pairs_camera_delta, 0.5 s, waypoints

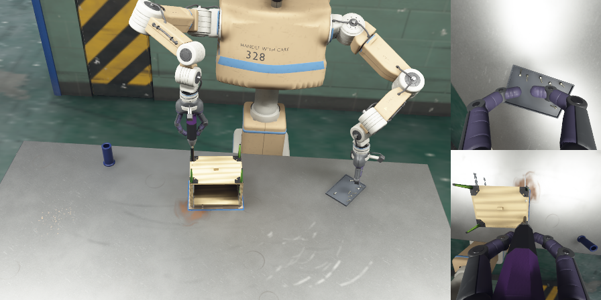R -121 -62 1748, -1 75 66, -100 1 -3, 26, tips 0 -26 146, 0 17 146. L 519 114 1949, 10 78 62, -37 61 -70, 13, tips 0 15 130, 0 -15 131. Base. Camera 1416, 3 -75 -66

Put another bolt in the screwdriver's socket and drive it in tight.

R: position x=-2 y=+3 z=+4 rotation rx=+0.0 ry=+0.0 rz=+0.0 grip=-15 thumb thumb_x=+0 thumb_y=+28 thumb_z=-12 index index_x=+0 index_y=-37 index_z=-22 | L: position x=+0 y=+0 z=+0 grip=-1 thumb thumb_x=+0 thumb_y=+0 thumb_z=+0 index index_x=+0 index_y=+1 index_z=+0 | base forward=+0 left=+0 turn_left=+0.0
